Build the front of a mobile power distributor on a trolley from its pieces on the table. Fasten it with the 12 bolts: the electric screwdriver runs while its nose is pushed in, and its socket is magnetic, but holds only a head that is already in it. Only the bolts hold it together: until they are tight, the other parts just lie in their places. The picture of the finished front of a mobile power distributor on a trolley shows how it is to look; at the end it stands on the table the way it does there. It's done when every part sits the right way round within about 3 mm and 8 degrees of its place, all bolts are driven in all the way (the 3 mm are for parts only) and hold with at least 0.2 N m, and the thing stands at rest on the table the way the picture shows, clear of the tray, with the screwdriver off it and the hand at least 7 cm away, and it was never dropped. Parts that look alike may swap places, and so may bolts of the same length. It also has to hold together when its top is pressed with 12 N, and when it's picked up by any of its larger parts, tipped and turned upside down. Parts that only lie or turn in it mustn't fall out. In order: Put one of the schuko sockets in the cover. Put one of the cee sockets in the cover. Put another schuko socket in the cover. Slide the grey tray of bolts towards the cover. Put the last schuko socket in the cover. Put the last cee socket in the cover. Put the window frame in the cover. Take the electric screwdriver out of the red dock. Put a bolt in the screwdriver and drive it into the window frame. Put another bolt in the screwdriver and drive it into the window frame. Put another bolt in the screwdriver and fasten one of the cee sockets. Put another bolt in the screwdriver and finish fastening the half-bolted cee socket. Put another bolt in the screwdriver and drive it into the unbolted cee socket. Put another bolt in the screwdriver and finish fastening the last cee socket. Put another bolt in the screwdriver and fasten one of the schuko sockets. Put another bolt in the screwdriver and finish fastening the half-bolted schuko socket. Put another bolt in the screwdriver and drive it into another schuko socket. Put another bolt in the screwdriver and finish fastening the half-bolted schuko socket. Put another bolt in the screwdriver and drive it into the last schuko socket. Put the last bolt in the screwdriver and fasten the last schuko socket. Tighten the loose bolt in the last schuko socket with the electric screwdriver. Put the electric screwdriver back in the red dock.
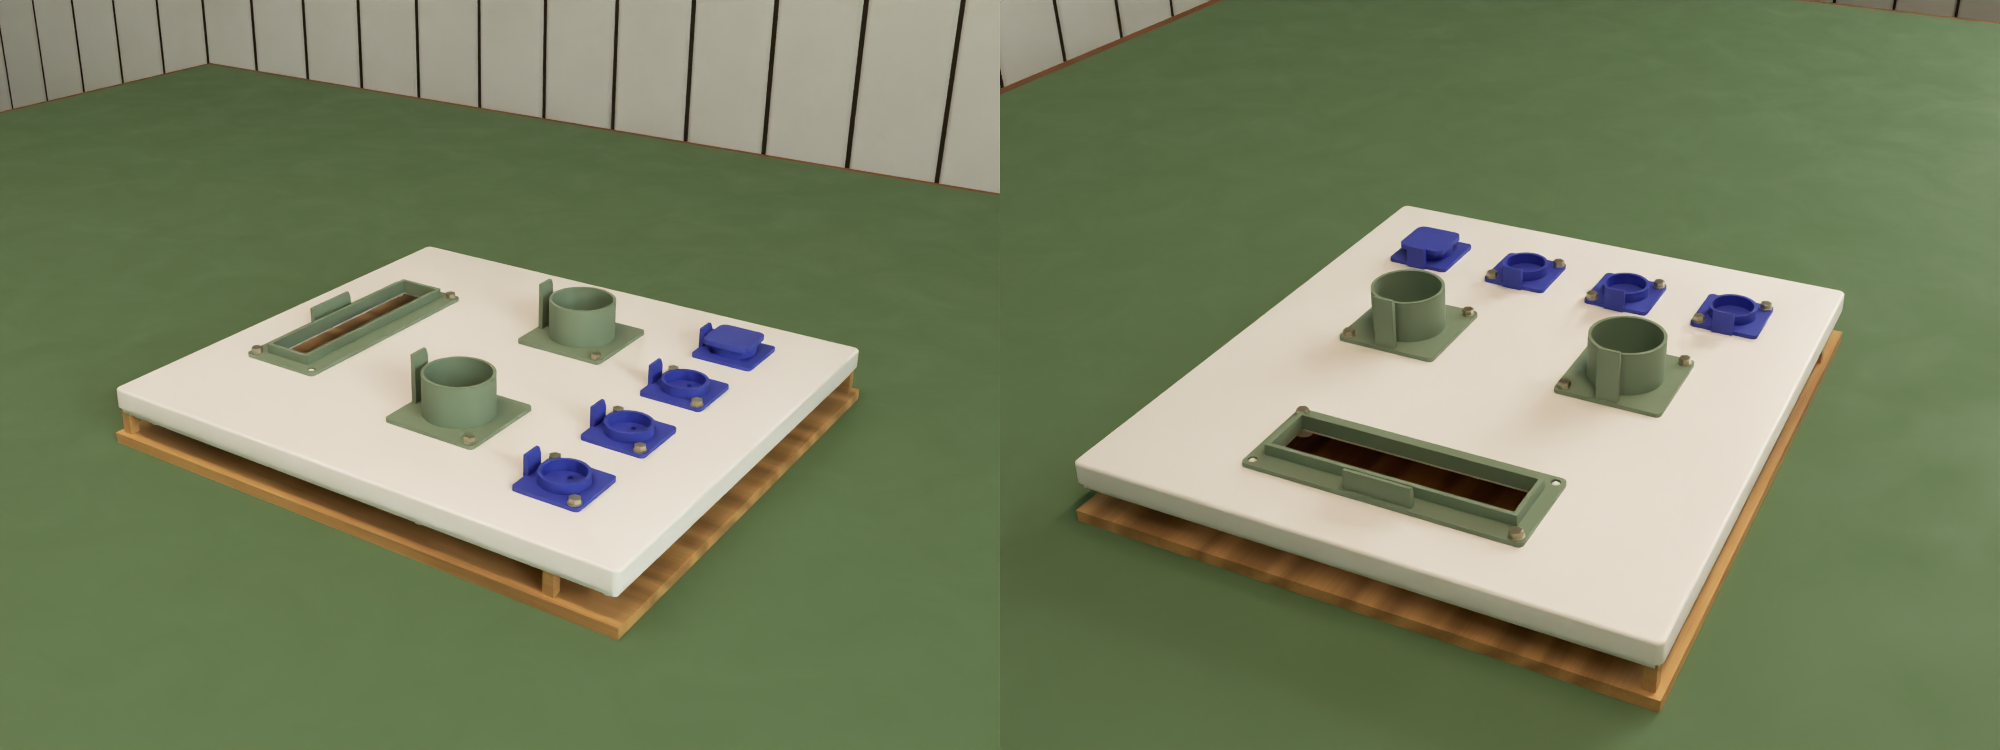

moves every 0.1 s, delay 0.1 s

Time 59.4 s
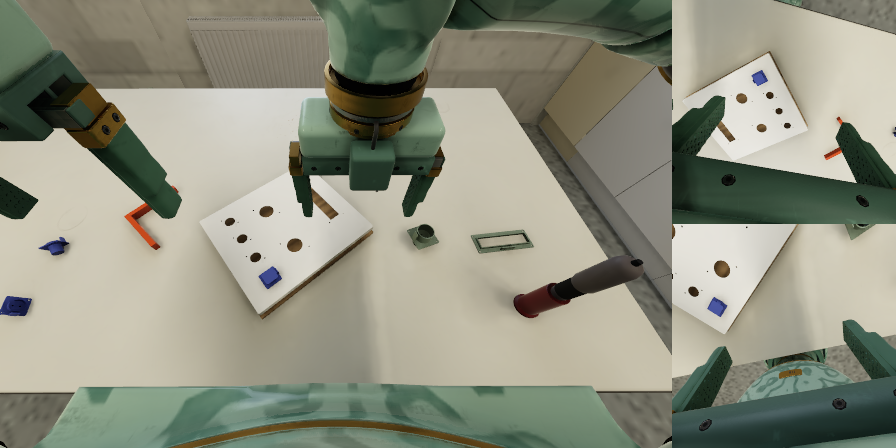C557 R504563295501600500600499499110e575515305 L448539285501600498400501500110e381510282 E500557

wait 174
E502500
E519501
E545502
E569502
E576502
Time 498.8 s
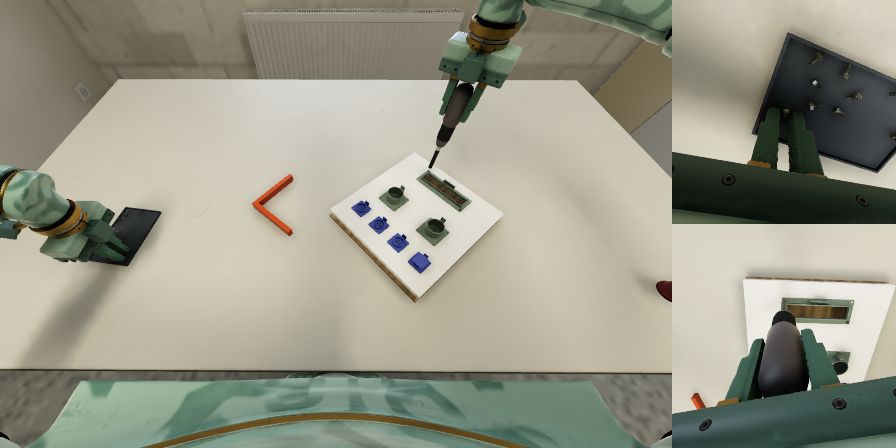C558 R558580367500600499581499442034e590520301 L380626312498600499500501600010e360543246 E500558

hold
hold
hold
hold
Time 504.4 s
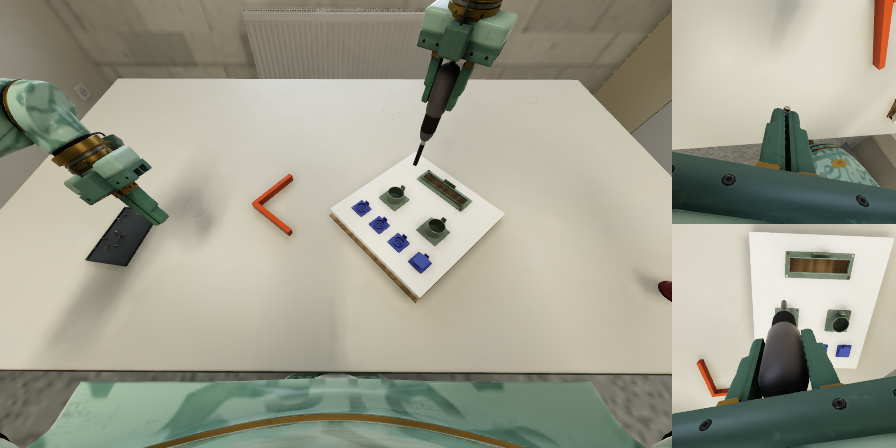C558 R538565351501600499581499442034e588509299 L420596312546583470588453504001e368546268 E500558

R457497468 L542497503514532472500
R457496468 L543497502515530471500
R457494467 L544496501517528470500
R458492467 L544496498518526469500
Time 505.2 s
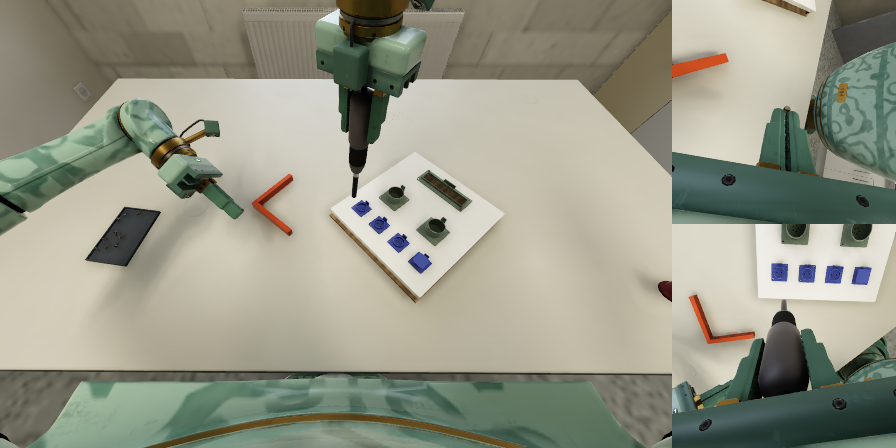C558 R501560324501600499581499442034e569505303 L454597313573548451494434425001e382561281 E500558

R459488469 L538507489522516466500
R463491471 L535509488522514467500
R469495476 L530509488521511470500
R477500482 L524507488517508475500
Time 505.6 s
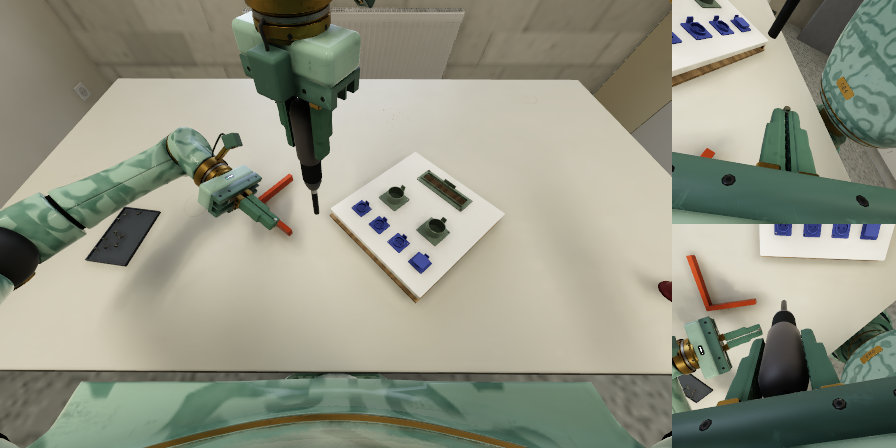C558 R484556312501600499581499442034e555502303 L470602310579526445451474417001e391572282 E500558

R484503488 L518504490513505481500
R492506494 L509502495507502490500
R497507498 L503501498
R500504499 L500500499
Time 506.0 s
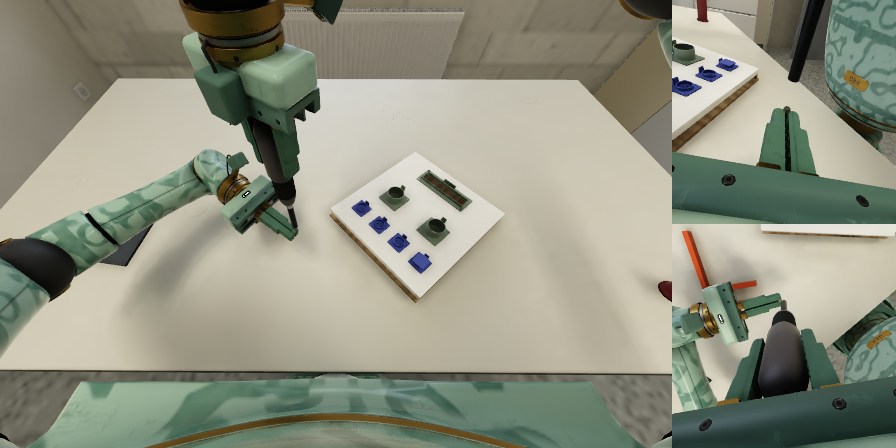C558 R478558308500600499581499442034e551504303 L477604308581516444443500418001e394576281 E500558

hold
hold
hold
hold
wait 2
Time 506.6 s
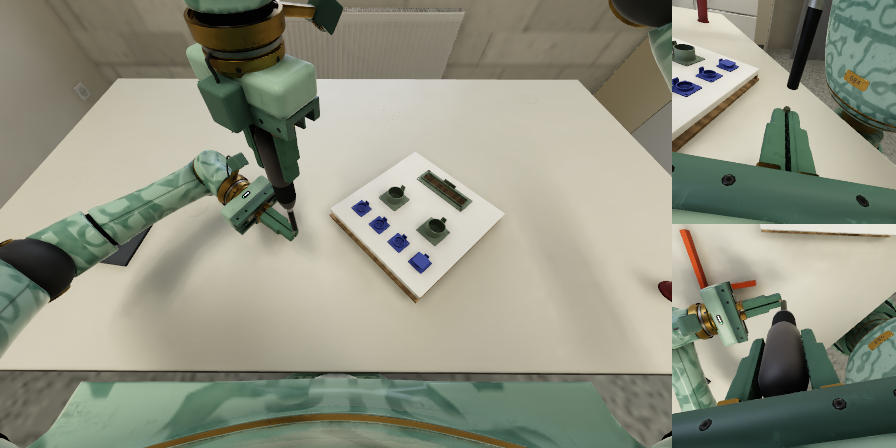C558 R478559308500600499581499442034e551504304 L477605307581517444443499418001e393576281 E500558

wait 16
R499500500
R499502500
R499503500
R498504501
R498504501501500500500
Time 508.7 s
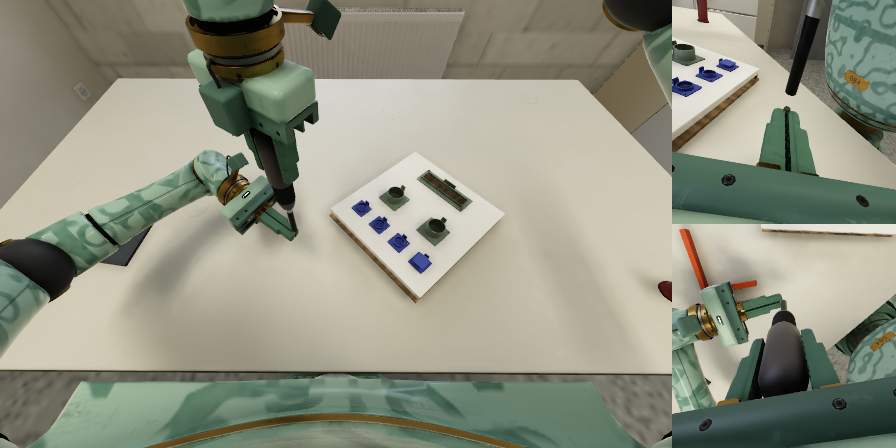C558 R478561308500600499581499442034e551505304 L477605307581517444443499418001e393576281 E500558

R498504500
R498503500
R499503500
R499502500
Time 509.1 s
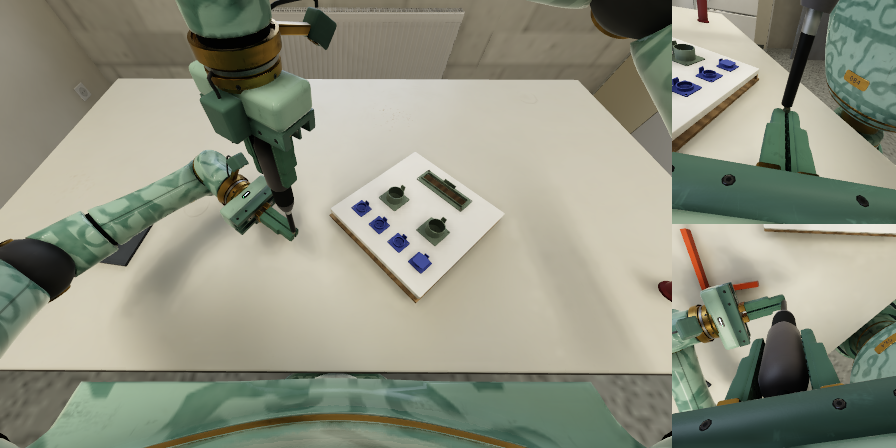C558 R477563309500600500581500442034e550506304 L477605307581517444443499418001e393576281 E500558

R500501500
R500501499
R500502499
R499503499
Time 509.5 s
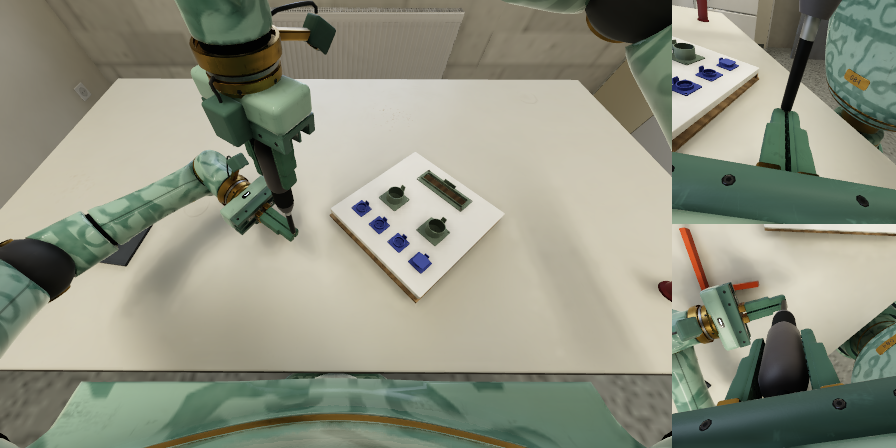C558 R477564309500600500581500442034e550507304 L477605307581517444443499418001e393576281 E500558

R500504499 L500497500500501499500
R500504499
R501504499 L501497499500500499500
R501503499 L501497499
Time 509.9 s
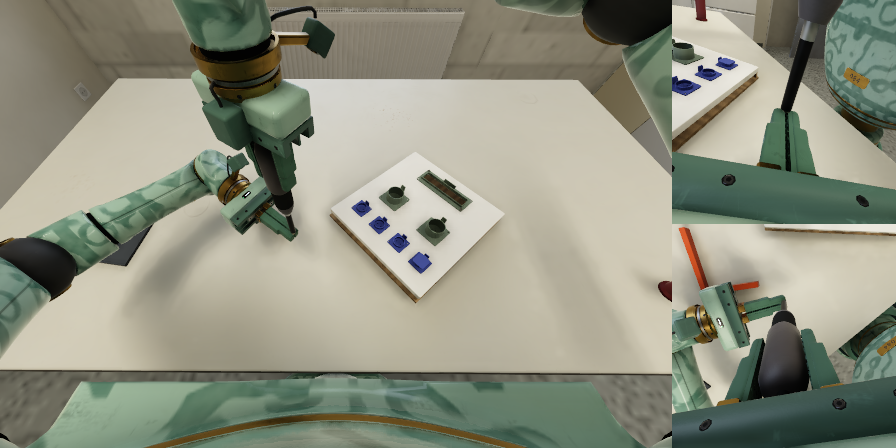C558 R477565309501600500581499442034e550507304 L477605308581517443442500418001e394576281 E500558

hold
R500503500
R500501500
R500498500
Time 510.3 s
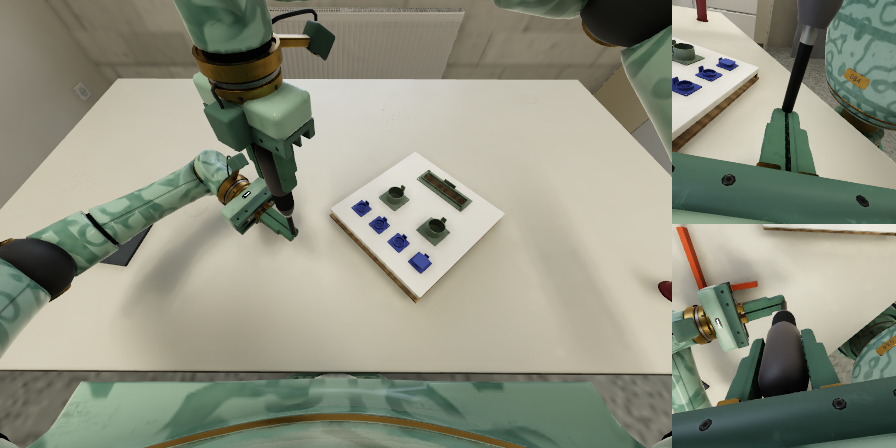C558 R477565309501600499581499442034e550507305 L477605308581517443443500418002e394576281 E500558

R500496500
hold
hold
hold
hold
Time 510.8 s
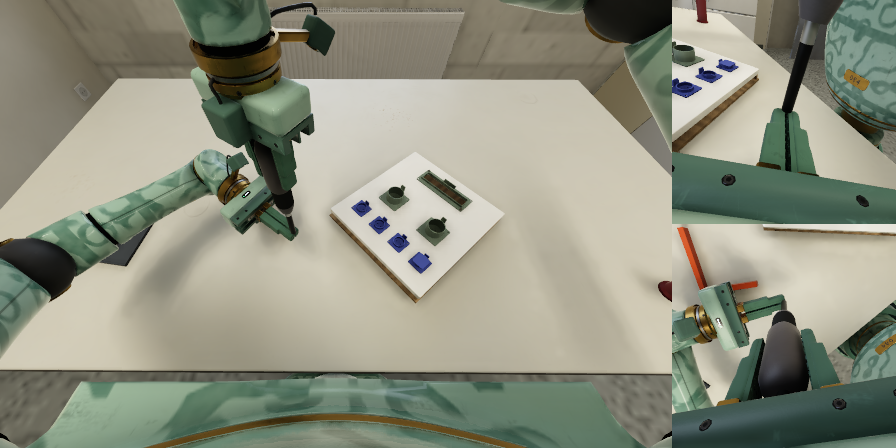C558 R477564309501600499581499442034e550507304 L477605308581517443443500418001e394576281 E500558

hold
R500499499
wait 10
L500500499500500500520
hold
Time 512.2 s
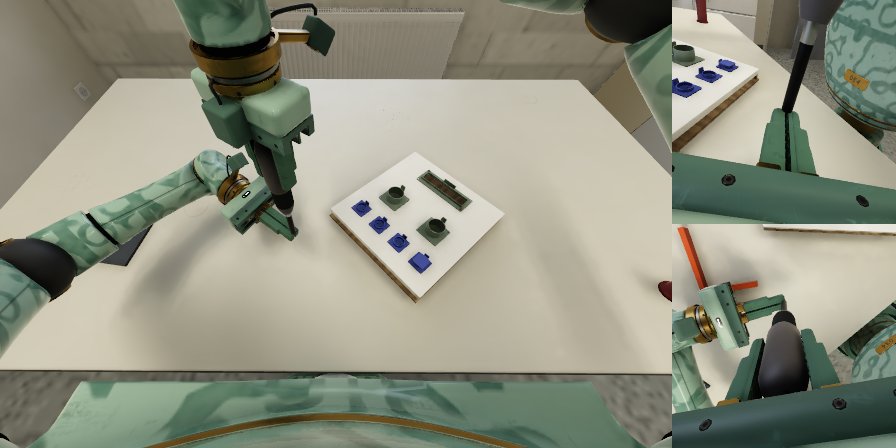C558 R477564309501600500581499442034e550507304 L477605308581517443443500418006e394576281 E500558

hold
L500499500
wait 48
R502497501
R505494503
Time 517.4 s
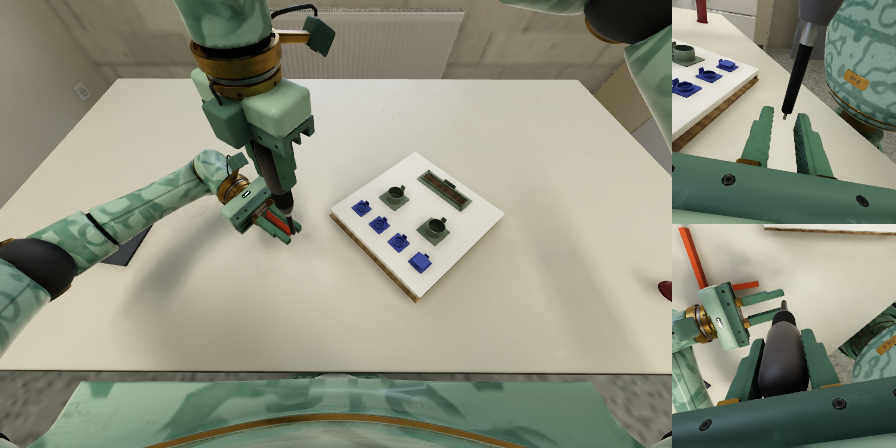C558 R477564309500600500581500442034e550507304 L477604308581517443443500418021e394576281 E500558

R512493508
R520495514
R528499521e526504502 L499499502500499501500
R534502526 L497499505501498502493e500497500
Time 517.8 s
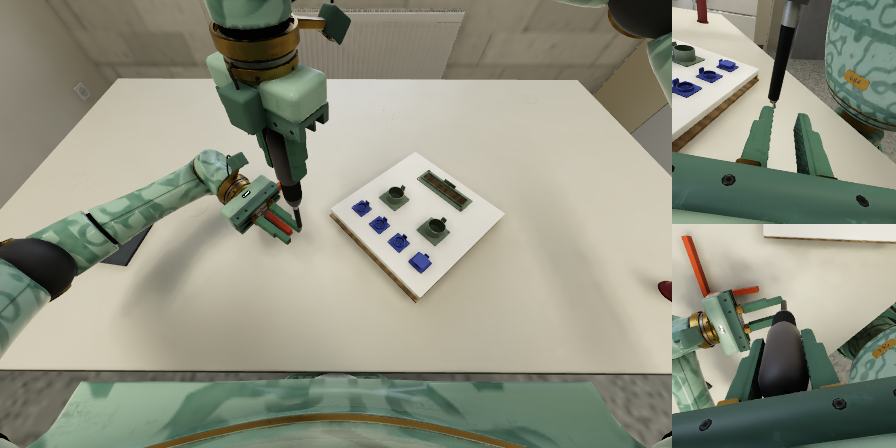C558 R483562314500600500581500442034e558507305 L477604308581517444443500418021e393576281 E500558

R538503528 L500499512501495506500
R540502529 L507500518502491510500
R541504529 L517503523503485515500
R540503530 L526504530505478519500
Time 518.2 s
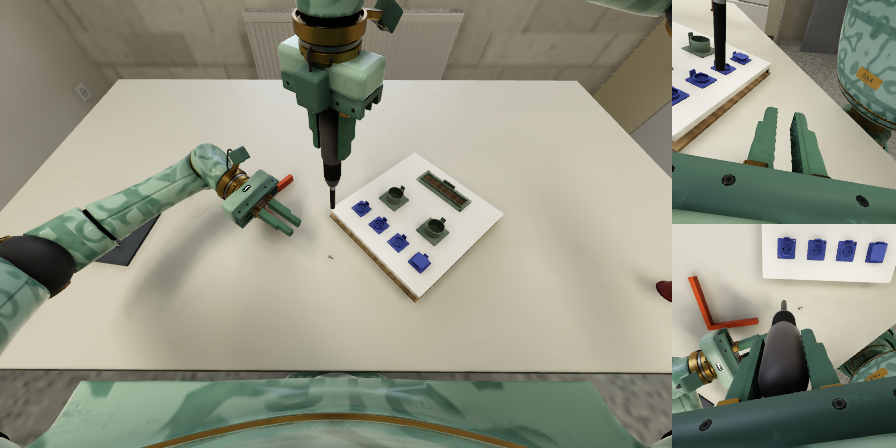C558 R500565326500600500581500442034e571508304 L478605314584527452452496413014e394575283 E500558

R538504528 L531507533506473519500
R538508527 L534509534506469517500
R534513525 L531512531505470512500
R528517520 L526516527505474508500
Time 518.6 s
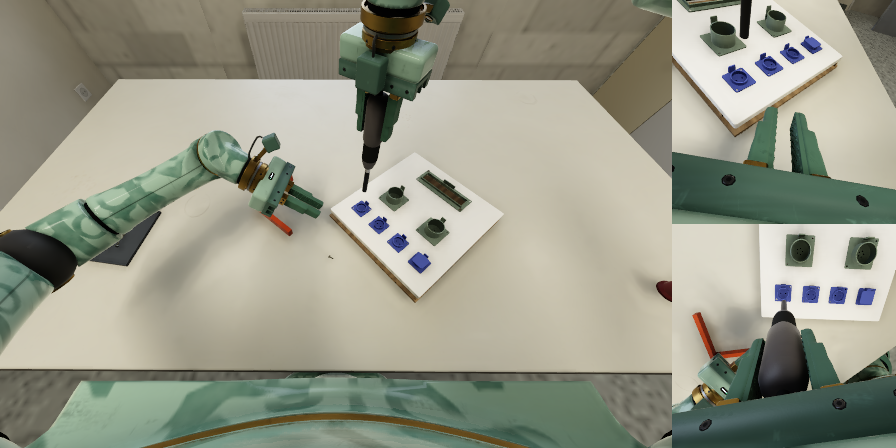C558 R516569339500600500581500442034e581511303 L491609328585552490491495401014e396575285 E500558

R520518514 L519518519504481505500
R512517509 L512518511503488502500
R506516505 L506516505502493501500
R502512502 L502513501
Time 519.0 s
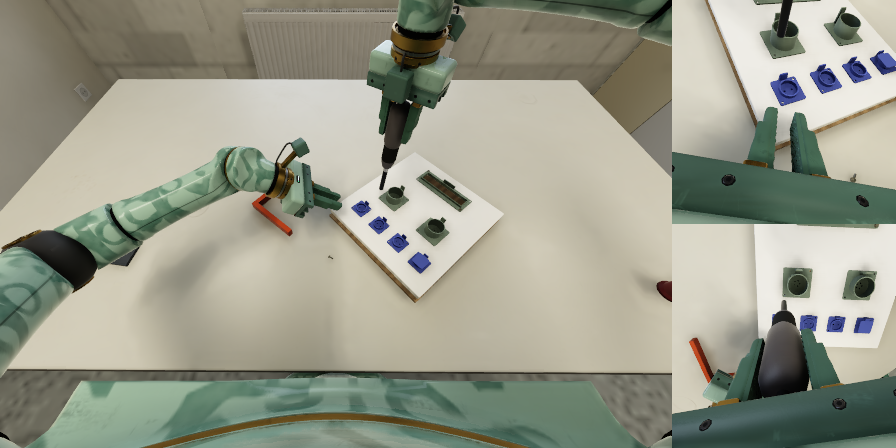C558 R524577345500600500581500442034e584516303 L498617335581557512515499401014e400579284 E500558

R500507499 L500509500
L500506499
R500499499
hold
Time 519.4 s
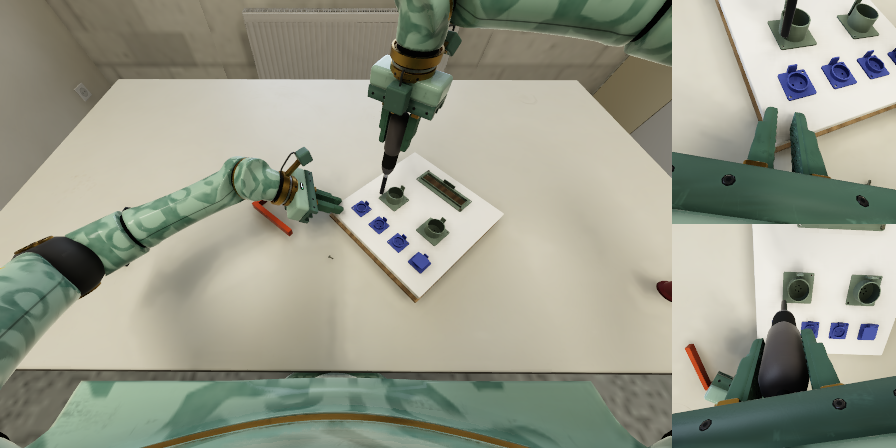C558 R524580345500600500581500442034e584517303 L499620335581557514517500401014e401580284 E500558

hold
hold
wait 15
R500500499
R500501499499499500500
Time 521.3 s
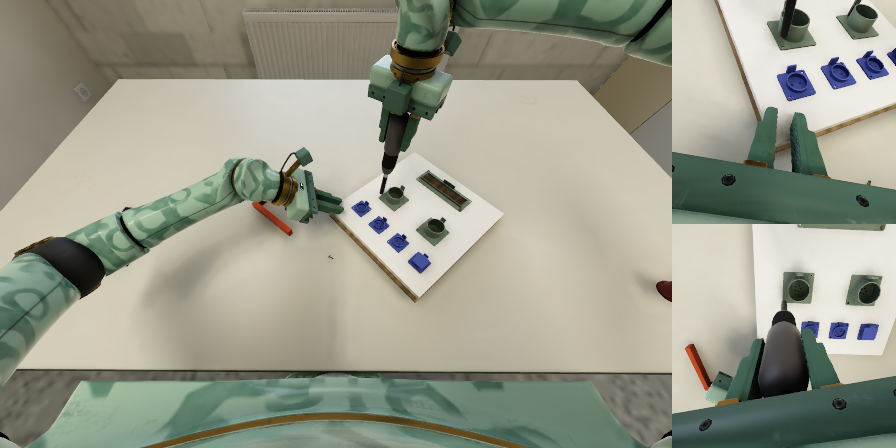C558 R524580345500600500581500442034e584517303 L499620335581557514517500401014e401580284 E500558

R500502499
R500503500
R500502500
R500501499
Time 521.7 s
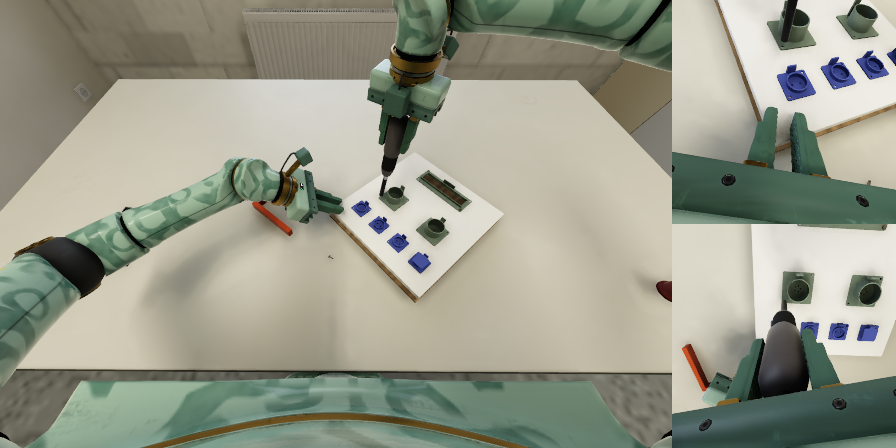C558 R524582345500600499582499442034e584518303 L499620335581557514517500401014e401580284 E500558

hold
R500500499
hold
R500500499
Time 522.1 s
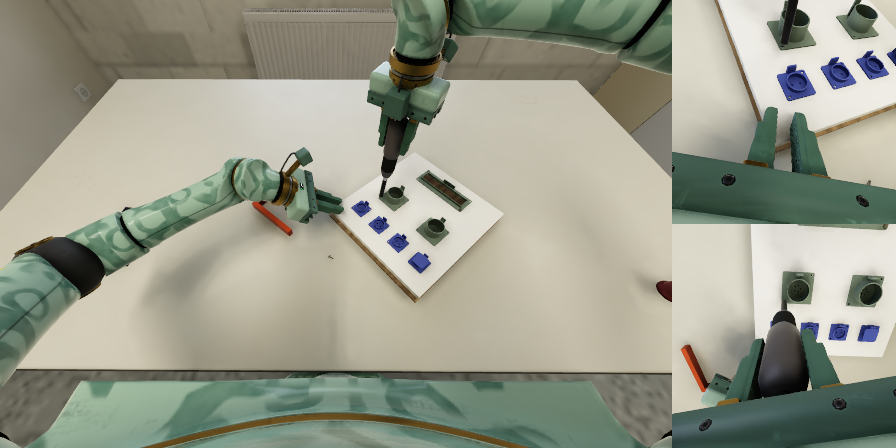C558 R524582345500600499582499442034e584518303 L499620335581557514517500401014e401580284 E500558

hold
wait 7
R500500500
R500501500
R500502500500501500500
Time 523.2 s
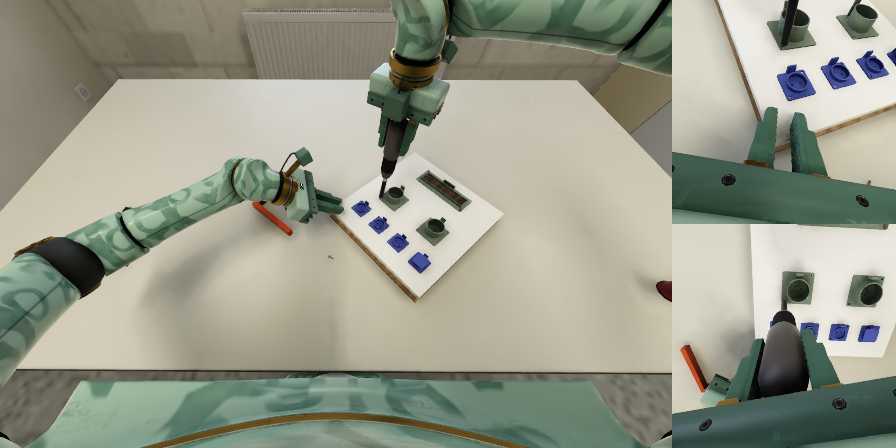C558 R524583345500600499582499442034e584519304 L499620335581557514517500401014e401580284 E500558

R500502500
R499502500
R499502499
hold
